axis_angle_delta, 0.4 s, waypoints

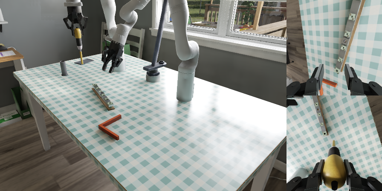R 435 -172 1121, 0 1 -100, 90 -44 0, 36. L 376 33 945, 50 0 -87, -87 0 -50, 40. Camera 981 1032 1339, -59 -68 -44, -76 65 -1

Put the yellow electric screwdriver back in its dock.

right position: -0.5 -15.6 1.9; rotation: -0.02 0.00 -1.00 28.7; gripper: 2.6
left rotation: 0.89 0.42 0.20 0.2
